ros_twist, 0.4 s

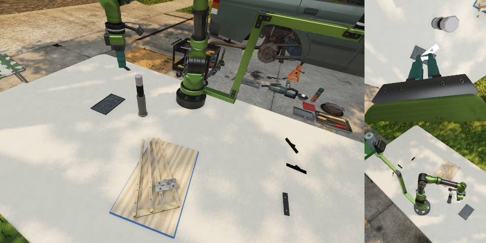R 235 -243 237, 0 0 -100, 76 65 0, 17. Camera 721 275 562, -66 -29 -69, -47 88 8

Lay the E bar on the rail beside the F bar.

twist: {linear: {x: 0.123, y: 0.159, z: 0.036}, angular: {x: 0.00, y: 0.00, z: 0.58}}
gripper: {position: 0.000}
